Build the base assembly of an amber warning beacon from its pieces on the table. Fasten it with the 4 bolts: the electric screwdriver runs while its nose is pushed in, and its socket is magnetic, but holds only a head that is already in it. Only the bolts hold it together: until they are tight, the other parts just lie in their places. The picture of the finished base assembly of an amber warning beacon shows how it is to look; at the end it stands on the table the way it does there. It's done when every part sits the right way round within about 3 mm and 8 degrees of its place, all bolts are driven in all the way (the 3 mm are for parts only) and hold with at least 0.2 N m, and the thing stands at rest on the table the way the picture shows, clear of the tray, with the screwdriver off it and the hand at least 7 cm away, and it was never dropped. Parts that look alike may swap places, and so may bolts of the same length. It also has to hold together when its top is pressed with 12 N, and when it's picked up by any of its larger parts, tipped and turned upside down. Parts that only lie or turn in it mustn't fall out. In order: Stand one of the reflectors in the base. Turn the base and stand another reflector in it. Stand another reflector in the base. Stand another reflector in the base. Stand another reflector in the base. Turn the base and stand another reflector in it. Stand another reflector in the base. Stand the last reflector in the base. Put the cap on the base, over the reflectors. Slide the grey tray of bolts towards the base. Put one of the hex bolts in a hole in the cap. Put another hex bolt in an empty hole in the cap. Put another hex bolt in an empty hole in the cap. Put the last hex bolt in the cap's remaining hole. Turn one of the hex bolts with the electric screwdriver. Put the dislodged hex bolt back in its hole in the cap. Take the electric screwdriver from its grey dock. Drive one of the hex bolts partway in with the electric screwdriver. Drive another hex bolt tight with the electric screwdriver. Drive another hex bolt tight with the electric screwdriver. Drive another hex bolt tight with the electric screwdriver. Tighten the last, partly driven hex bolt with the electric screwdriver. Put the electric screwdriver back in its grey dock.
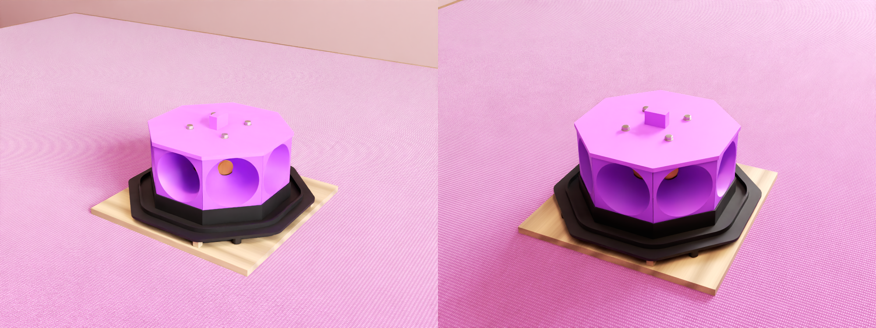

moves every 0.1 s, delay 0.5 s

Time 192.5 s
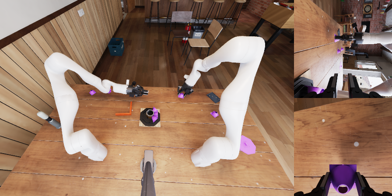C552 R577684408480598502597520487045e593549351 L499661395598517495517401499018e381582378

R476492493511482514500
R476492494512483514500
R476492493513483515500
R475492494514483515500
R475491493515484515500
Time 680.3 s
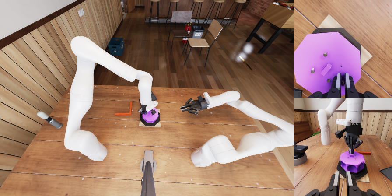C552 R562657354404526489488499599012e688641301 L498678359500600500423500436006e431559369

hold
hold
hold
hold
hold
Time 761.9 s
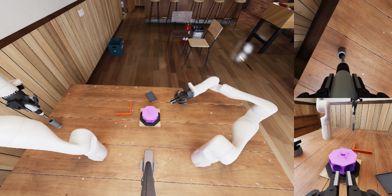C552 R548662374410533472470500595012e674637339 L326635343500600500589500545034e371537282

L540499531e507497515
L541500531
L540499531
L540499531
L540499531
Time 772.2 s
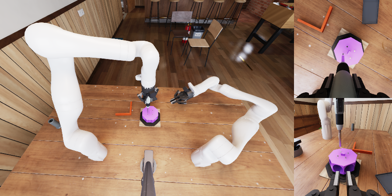C552 R548662374410533472470500596012e674637338 L501636356500600500589500545034e429534336

L500501500
L500502500
L500502500
L499502500
hold
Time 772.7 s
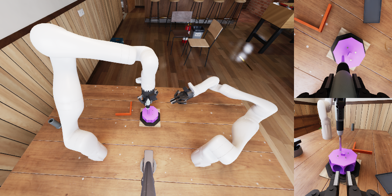C552 R548662374410533472470500595012e674636339 L501641356500600500589500545034e429535339

L500500500
hold
hold
hold
L500500500
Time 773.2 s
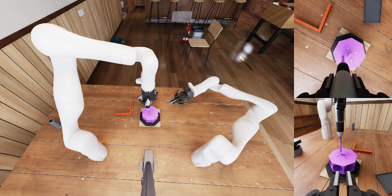C552 R548662374410533472470500595012e674636339 L501642356500600500589500545034e429536339

hold
hold
hold
hold
L501500500
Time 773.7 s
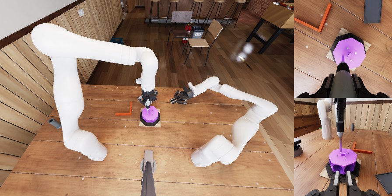C552 R548662374410533472470500596012e674637338 L501643356500600500589500545034e429536339

hold
L501501500
L500501500
L500502500
hold
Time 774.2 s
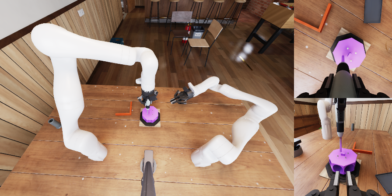C552 R548662374410533472470500595012e674637339 L501643356500600500589500545034e429536339

L500504500
L500505500
L500506500
L499507500
L499507500
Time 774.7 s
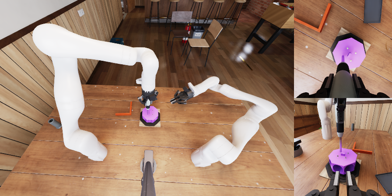C552 R548662374410533472470500595012e674636339 L502643356500600500589500545034e430536340

hold
hold
L500506501
hold
hold
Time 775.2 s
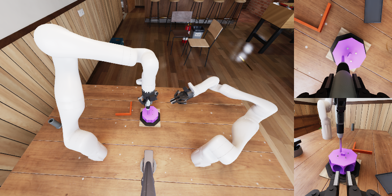C552 R548662374410533472470500595012e674636339 L502644356500600500589500545034e430536340

L499506500
hold
hold
hold
hold
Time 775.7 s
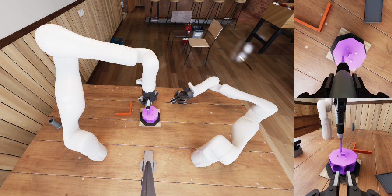C552 R548662374410533472470500595012e674636339 L502644356499600500589501545034e431536341

hold
L499502500
L499498500
L500497500
L500499500
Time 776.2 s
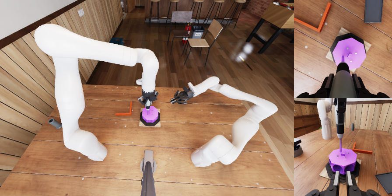C552 R548662374410533472470500595012e674636339 L502644356499600500589501545034e430536340

hold
hold
hold
hold
hold
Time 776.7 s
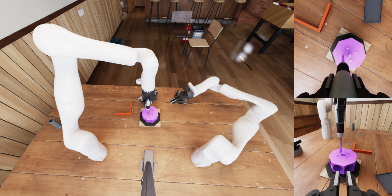C552 R548662374410533472470500595012e674637339 L501643356500600500589500545034e430536340

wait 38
L500499500
L500498500
L500496500
L500493500
L501488501
L501485501
L503483503e500500500
L509484507
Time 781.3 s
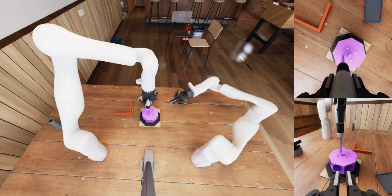C552 R548662374410533472470500595012e674637338 L501643356500600500589500545034e430536340

L515488512
L518492515
L518495515
L515496511
L510497507
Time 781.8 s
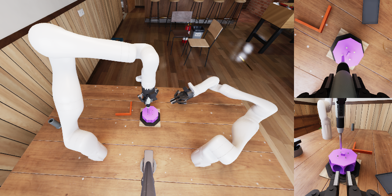C552 R548662374410533472470500595012e674637339 L502637357500600500589500545034e429535338

hold
hold
hold
hold
L500499500
